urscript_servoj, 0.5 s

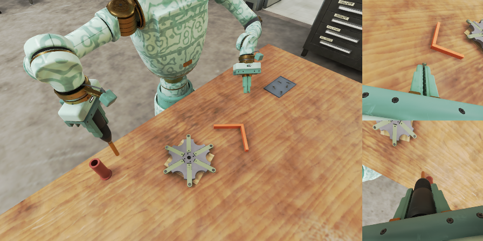R joints 78 80 -44 93 154 -157 34, 417 -525 318, -1 -1 -100, 70 -71 0, 35. L joints 39 39 -54 124 49 -73 -127, 477 78 101, 55 -46 -70, -58 -81 8, 3. Torso joints 292. Base. Camera 807 -521 712, -51 34 -79, 63 77 -7
servoj([1.3608, 1.3889, -0.7620, 1.6239, 2.6939, -2.7337, 0.5923]) # right
rq_move(174) # right
servoj([0.6785, 0.6882, -0.9494, 2.1582, 0.8527, -1.2712, -2.2135]) # left
rq_move(249) # left
set_torso([0.292])
set_base([0.000, 0.000, 0.0000])

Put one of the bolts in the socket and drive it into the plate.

servoj([1.7912, 1.1680, -1.2365, 1.6529, 2.6647, -2.5614, 0.7451]) # right
rq_move(197) # right
servoj([0.4004, 0.3995, -1.0215, 2.0855, 0.0257, -0.8712, -2.2320]) # left
rq_move(255) # left
set_torso([0.294])
set_base([0.000, 0.000, 0.0002])
